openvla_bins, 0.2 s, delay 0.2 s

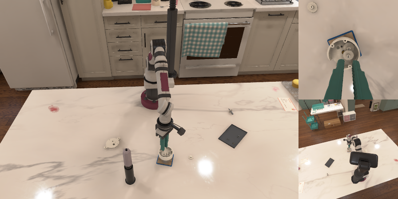R 70 221 1066, 2 77 64, -63 51 -59, 14. Camera 964, -2 -77 -64

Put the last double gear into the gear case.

151 126 130 128 122 123 57
